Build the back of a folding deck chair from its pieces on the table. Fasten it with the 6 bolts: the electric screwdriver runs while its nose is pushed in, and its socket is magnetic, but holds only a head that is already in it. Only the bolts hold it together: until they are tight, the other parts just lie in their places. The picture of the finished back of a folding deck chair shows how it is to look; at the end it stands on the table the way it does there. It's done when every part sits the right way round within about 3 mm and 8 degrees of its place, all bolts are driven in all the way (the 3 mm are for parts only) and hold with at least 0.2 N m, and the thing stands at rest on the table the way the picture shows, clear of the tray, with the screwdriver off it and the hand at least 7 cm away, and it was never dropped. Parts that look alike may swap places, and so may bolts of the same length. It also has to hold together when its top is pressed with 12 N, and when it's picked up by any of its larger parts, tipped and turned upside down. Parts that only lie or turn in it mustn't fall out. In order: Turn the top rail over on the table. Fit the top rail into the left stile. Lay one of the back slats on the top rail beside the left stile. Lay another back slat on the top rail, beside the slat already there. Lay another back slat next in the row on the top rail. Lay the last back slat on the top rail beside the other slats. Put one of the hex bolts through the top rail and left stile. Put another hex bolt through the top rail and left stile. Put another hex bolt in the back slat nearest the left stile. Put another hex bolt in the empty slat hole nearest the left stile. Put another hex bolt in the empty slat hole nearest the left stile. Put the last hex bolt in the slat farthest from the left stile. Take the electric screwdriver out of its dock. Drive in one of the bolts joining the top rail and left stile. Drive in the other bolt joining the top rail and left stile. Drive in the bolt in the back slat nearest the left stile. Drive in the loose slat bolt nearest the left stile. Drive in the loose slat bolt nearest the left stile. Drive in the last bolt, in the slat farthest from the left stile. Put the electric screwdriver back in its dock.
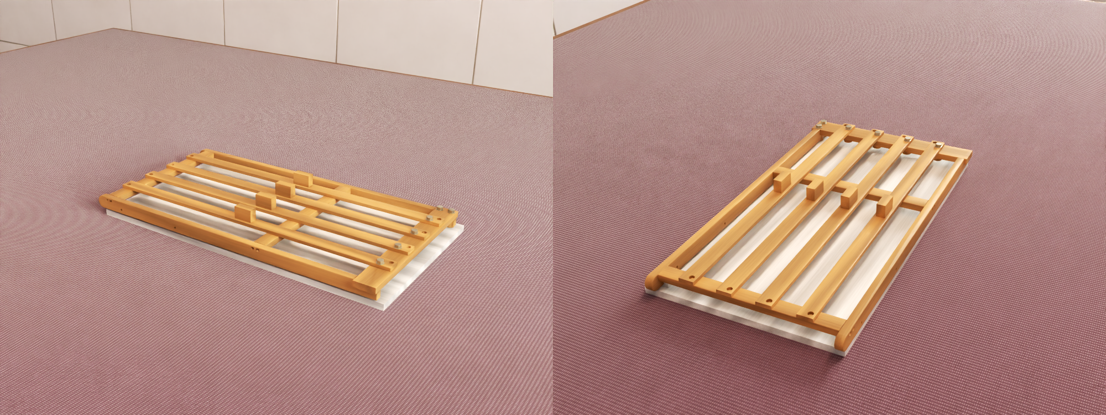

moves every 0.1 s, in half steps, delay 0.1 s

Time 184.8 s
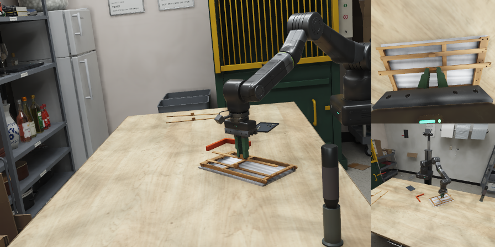C514 R537626623501600500436501577018e607522665

R502508502498500500500
hold
hold
hold
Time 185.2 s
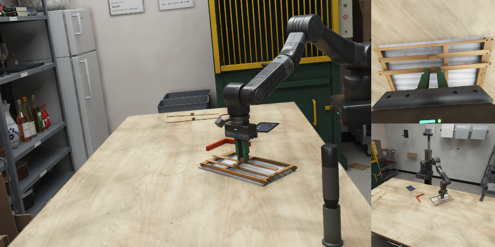C514 R537628623500600499436501577018e606523664

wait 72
R502500502
R502504502498500502500
R500506502498500504500
R500504502
R502502502
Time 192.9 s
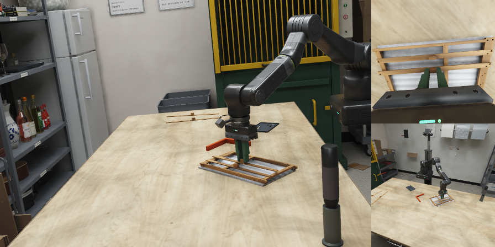C514 R536629623499600498436501577018e606523664

hold
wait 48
R502500502
hold
R502504502
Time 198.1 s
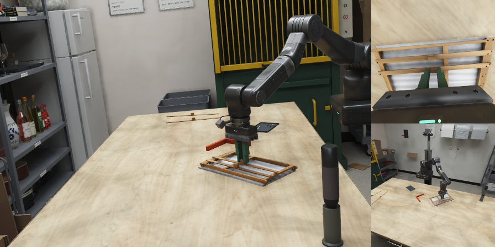C514 R536630623499600498436501577018e606523664

R502506502
R502504502
hold
hold
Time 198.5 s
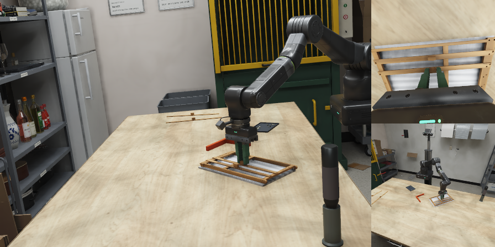C514 R536631624499600498436501577018e606524664

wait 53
R502500500500500500513
hold
hold
hold
hold
